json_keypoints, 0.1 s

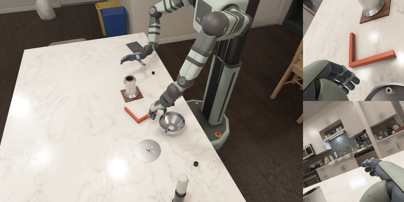R 513 -80 876, 29 95 -14, 94 -25 23, 81, tips 12 -32 89, 18 110 90, 3 110 91, -10 111 88. L 491 340 842, -15 7 -99, -84 52 17, 34, tips 13 -16 104, 18 -62 105, 3 -63 105, -10 -63 102. Base. Camera 733 978 1613, -22 -68 -70, -95 31 -1
{"right": {"points": [479.0, -194.2, 893.3, 465.9, -67.9, 864.8, 560.5, -92.9, 888.1], "thumb": [12.2, -31.6, 89.2], "index": [17.7, 110.1, 89.9], "middle": [3.5, 110.5, 91.0], "ring": [-10.2, 110.8, 88.1]}, "left": {"points": [508.8, 331.0, 960.7, 468.1, 353.6, 846.9, 513.1, 325.7, 838.0], "thumb": [12.7, -16.2, 104.3], "index": [17.9, -62.4, 105.3], "middle": [3.2, -62.7, 105.3], "ring": [-10.5, -63.2, 102.3]}, "base": [0.0, 0.0, 0.000]}

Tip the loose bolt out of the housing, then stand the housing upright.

{"right": {"points": [458.5, -161.7, 864.5, 465.0, -32.0, 855.3, 555.5, -74.9, 865.1], "thumb": [12.3, -31.7, 89.1], "index": [17.6, 110.2, 89.9], "middle": [3.6, 110.2, 91.0], "ring": [-10.2, 110.9, 88.1]}, "left": {"points": [506.8, 331.2, 965.0, 466.8, 353.5, 850.9, 512.1, 326.0, 842.3], "thumb": [12.9, -16.4, 104.3], "index": [17.6, -61.9, 105.1], "middle": [2.9, -62.1, 105.2], "ring": [-10.4, -63.3, 102.3]}, "base": [0.0, 0.1, 0.000]}
